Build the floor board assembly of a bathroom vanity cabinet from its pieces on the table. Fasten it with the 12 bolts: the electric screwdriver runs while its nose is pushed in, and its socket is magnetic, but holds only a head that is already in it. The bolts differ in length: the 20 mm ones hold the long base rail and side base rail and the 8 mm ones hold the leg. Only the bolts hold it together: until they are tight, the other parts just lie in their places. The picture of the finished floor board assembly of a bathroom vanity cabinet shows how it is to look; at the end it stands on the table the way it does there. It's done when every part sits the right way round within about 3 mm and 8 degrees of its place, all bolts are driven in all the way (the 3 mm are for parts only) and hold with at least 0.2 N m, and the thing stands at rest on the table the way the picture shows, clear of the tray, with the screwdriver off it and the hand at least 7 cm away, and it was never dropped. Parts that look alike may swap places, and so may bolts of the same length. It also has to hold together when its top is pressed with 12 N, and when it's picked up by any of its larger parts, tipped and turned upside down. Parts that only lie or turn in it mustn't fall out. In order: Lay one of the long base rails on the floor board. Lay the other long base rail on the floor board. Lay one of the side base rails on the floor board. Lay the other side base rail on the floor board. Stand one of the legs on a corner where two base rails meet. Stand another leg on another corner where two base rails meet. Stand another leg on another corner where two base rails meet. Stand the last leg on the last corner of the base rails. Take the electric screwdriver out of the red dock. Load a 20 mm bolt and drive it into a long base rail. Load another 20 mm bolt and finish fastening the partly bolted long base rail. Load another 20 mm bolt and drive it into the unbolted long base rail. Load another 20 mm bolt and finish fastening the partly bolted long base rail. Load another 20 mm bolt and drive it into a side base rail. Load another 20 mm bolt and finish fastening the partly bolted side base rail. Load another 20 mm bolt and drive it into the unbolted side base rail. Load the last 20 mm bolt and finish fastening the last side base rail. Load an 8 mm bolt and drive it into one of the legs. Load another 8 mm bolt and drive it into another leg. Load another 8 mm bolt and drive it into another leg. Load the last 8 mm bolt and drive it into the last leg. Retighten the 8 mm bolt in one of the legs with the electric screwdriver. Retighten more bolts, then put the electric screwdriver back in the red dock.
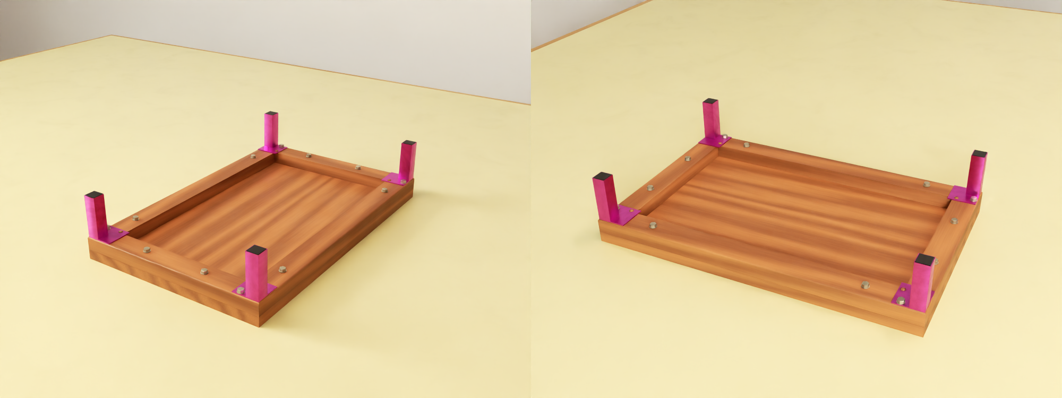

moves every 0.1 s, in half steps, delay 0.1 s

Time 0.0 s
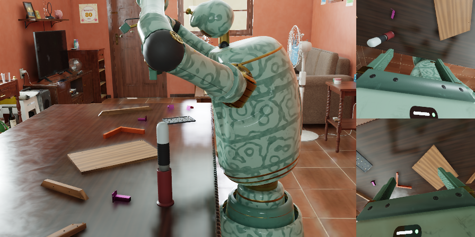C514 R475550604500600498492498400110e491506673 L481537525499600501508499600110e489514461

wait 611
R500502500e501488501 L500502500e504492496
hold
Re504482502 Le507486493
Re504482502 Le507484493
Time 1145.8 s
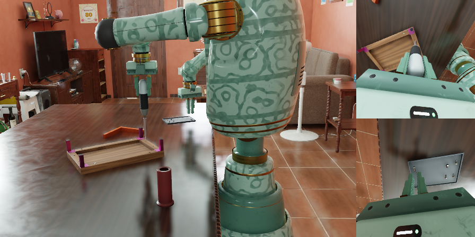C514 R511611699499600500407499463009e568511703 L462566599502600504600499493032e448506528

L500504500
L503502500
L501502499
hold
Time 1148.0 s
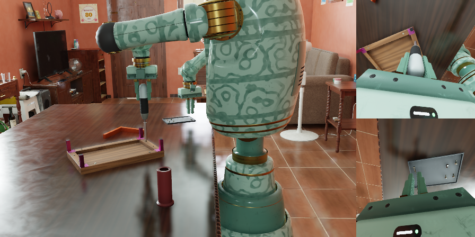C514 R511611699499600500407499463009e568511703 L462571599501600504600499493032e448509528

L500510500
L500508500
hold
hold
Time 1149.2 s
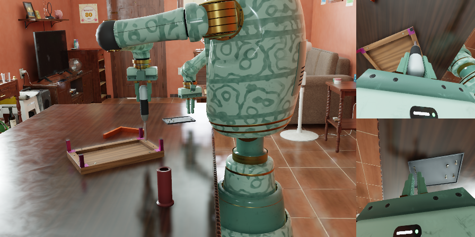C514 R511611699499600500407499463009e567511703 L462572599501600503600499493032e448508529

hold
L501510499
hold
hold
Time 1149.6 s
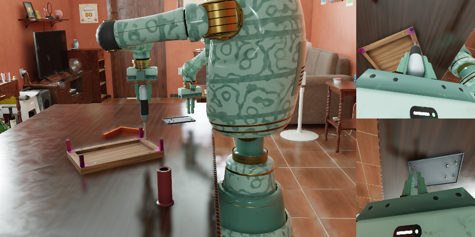C514 R511611699499600500407499463009e567511703 L462572599501600503600499493032e448508529

hold
L500508500
hold
hold
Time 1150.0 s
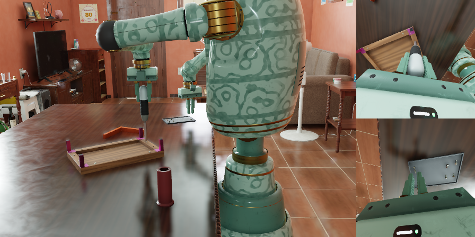C514 R511611699499600500407499463009e567511703 L462572599501600503600499493032e448508529

L501510499
hold
hold
hold
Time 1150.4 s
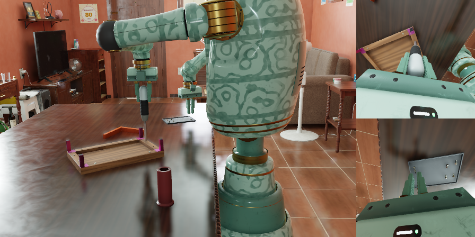C514 R511611699499600500407499463009e567511703 L463572599501600503600499493032e448508529

L500508500
hold
L500510500
hold
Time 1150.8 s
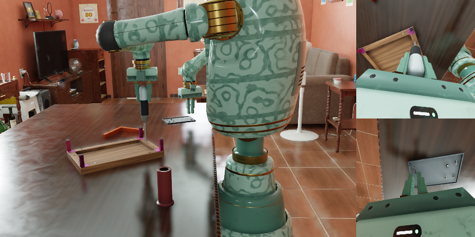C514 R511611699499600500407499463009e568511703 L462572599501600503600499493032e448508529

hold
hold
hold
hold
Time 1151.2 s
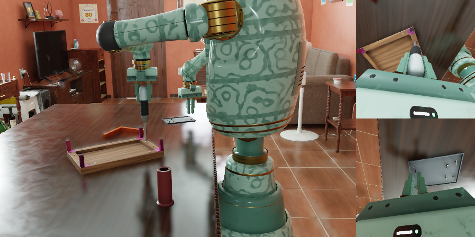C514 R511611699499600500407499463009e568511703 L462572599501600503600499493032e448508529

hold
hold
hold
hold
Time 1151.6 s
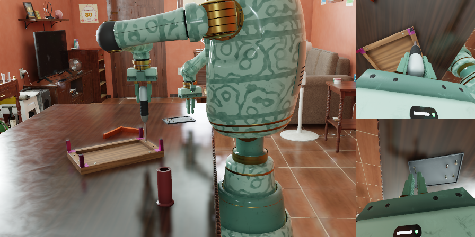C514 R511611699499600500407499463009e568511703 L462573599501600503600499493032e449508529

L501508499
L501510499
hold
hold
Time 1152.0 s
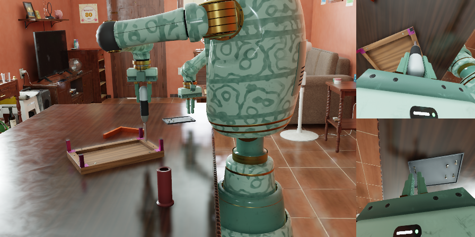C514 R511611699499600500407499463009e568511703 L462573599501600503600499493032e449508529

hold
hold
L500508500
hold
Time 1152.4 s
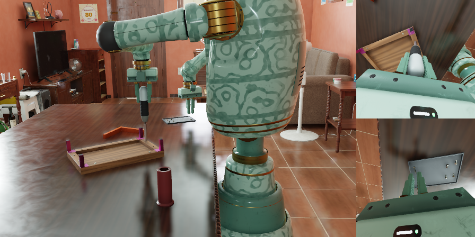C514 R511611699499600500407499463009e568511703 L462573599501600503600499493032e449508529

hold
L501510499
hold
hold
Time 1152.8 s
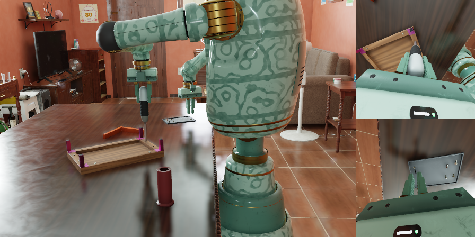C514 R511611699499600500407499463009e568511703 L462573599501600503600499493032e449508529

hold
L500508500
hold
L500510500
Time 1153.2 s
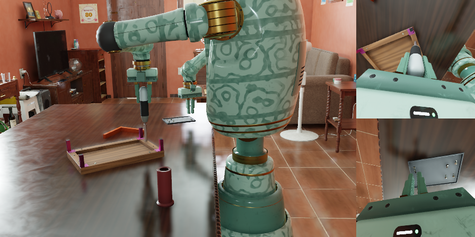C514 R511611699499600500407499463009e568511703 L462573599501600503600499493032e449508529

hold
hold
hold
hold
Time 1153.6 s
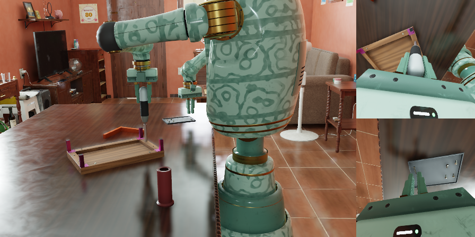C514 R511611699499600500407499463009e568511703 L462573599501600503600499493032e449509529

hold
hold
hold
hold
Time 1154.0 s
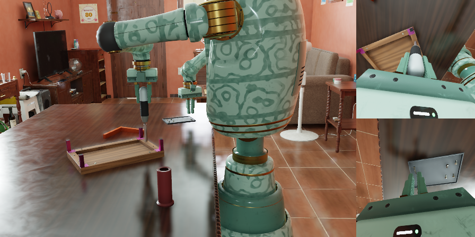C514 R511611699499600500407499463009e568511703 L462573599501600503600499493032e449509529

hold
hold
hold
hold
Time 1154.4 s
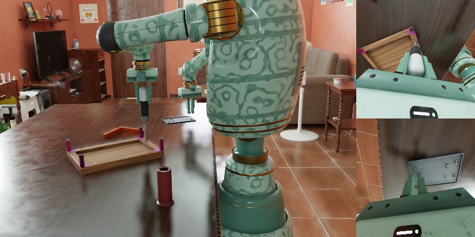C514 R511611699499600500407499463009e568511703 L462573599501600503600499493032e449509529

hold
hold
hold
hold
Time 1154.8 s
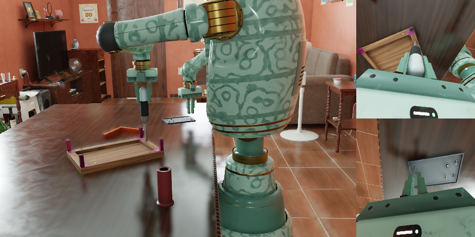C514 R511611699499600500407499463009e568511703 L462573599501600503600499493032e449509529

hold
hold
hold
hold
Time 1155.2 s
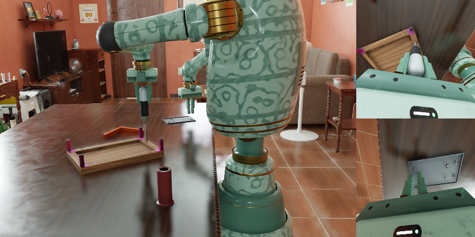C514 R511611699499600500407499463009e568511703 L462573599501600503600499493032e449509529

hold
hold
hold
hold
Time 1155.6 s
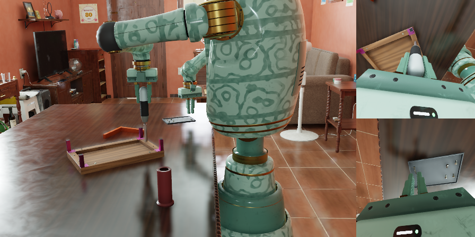C514 R511611699499600500407499463009e568511703 L462573599501600503600499493032e449509529

hold
hold
hold
hold
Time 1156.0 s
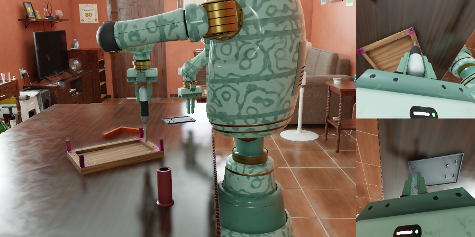C514 R511611699499600500407499463009e568511703 L462573599501600503600499493032e449509529

hold
hold
hold
hold
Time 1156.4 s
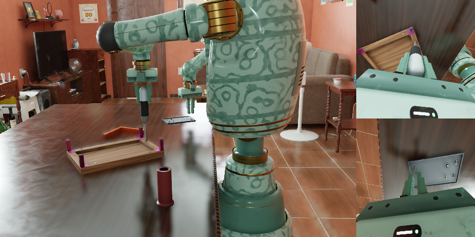C514 R511611699499600500407499463009e568511703 L462573599501600503600499493032e449509529

hold
hold
hold
hold
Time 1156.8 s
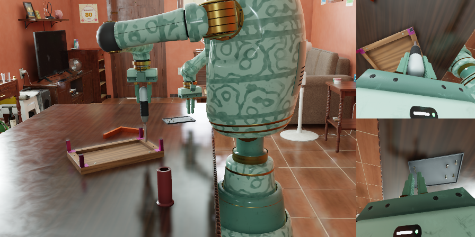C514 R511611699499600500407499463009e568511703 L462573599501600503600499493032e449509529

hold
hold
Re507510499
Re514522495
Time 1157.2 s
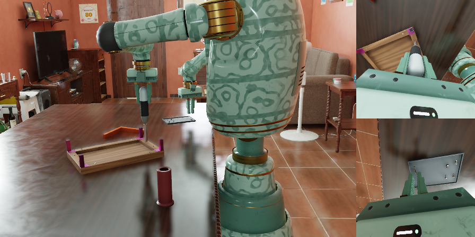C514 R511611699499600500407499463009e568511703 L462573599501600503600499493032e449509529

Re519526494
Re516524494
Re516526494
Re516526494
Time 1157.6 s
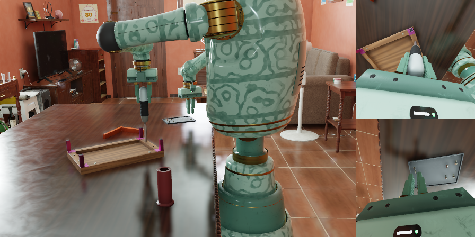C514 R511611699499600499407499463009e571516702 L462573599501600503600499493032e449509529

Re515526492
Re513526491
Re515528489
Re513530488
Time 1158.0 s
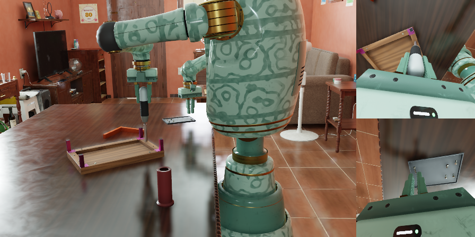C514 R511611699499600499407499463009e574522700 L462573599501600503600499493032e449509529

Re515532487
Re513536485
Re514538482
Re509528483
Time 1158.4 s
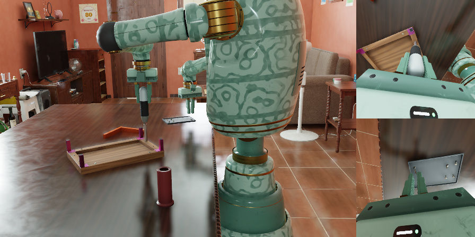C514 R511611699499600499407499463009e578529697 L462573599501600503600499493032e449509529

hold
hold
hold
hold
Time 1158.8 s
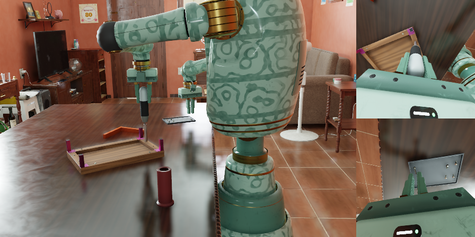C514 R511611699499600499407499463009e579532695 L462573599501600503600499493032e449508529

L501510499
hold
hold
hold
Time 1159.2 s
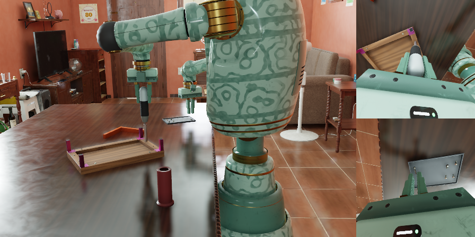C514 R511611699499600499407499463009e579532695 L462573599501600503600499493032e449508529

hold
hold
hold
hold
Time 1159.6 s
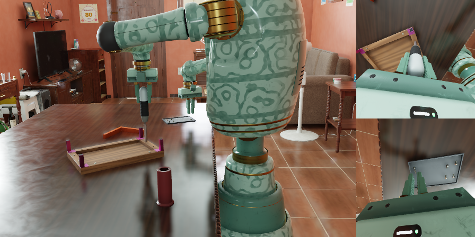C514 R511611699499600499407499463009e579532695 L462573599501600503600499493032e449508529

hold
hold
hold
hold
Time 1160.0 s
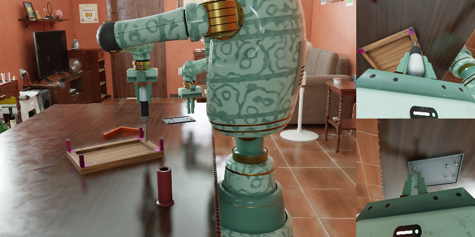C514 R511611699499600499407499463009e579532695 L462573599501600503600499493032e449508529

hold
hold
hold
hold
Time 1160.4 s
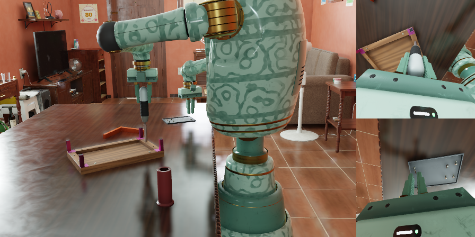C514 R511611699499600499407499463009e579532695 L462573599501600503600499493032e449508529

hold
hold
hold
hold
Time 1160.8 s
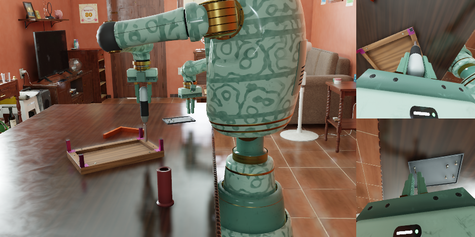C514 R511611699499600499407499463009e579532695 L462573599501600503600499493032e449508529

hold
hold
hold
hold
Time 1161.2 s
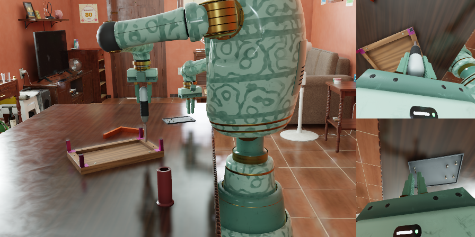C514 R511611699499600499407499463009e579532695 L462573599501600503600499493032e449508529

hold
hold
hold
hold
hold
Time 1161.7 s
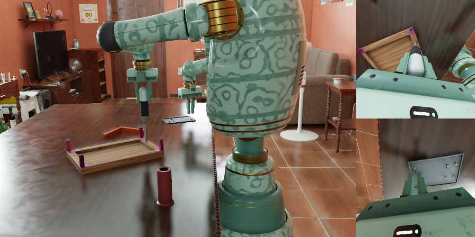C514 R511611699499600499407499463009e579532695 L462573599501600503600499493032e449508529

hold
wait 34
R500502500500502500500
R500512500
R497520500
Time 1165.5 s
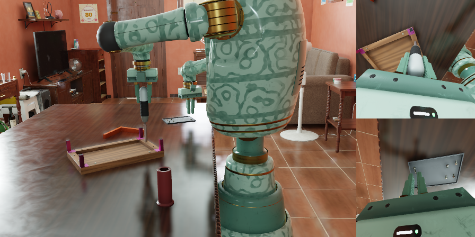C514 R511612699499600499407499464009e579532695 L462573599501600503600499493032e449508529

R497528500
R499530501
R499524501
R500516500
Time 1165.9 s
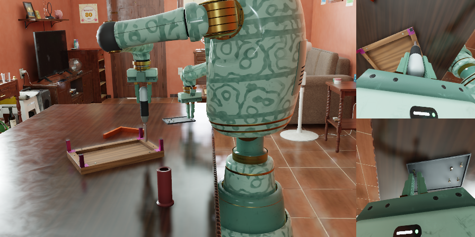C514 R511618699499600499407499464009e577536693 L462573599501600503600499493032e449508529

R500510500
hold
R500502500
hold
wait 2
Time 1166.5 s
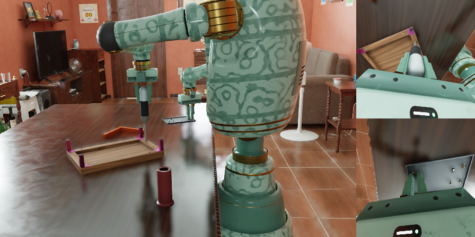C514 R511619699499600499407499464009e577537692 L462573599501600504600499493032e449509529

hold
hold
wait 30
R500502500501502499491
hold
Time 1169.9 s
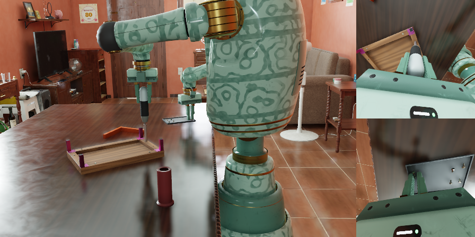C514 R511619699499600499407499464009e577537692 L462573599501600504600499493032e449509529

R500502500500500500500
hold
hold
hold
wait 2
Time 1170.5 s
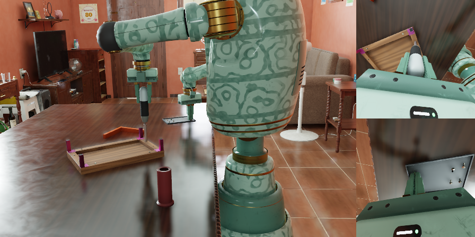C514 R511619699499600500407499464002e577537692 L462573599501600504600499493032e449509529

hold
hold
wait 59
R500496500
R500486500
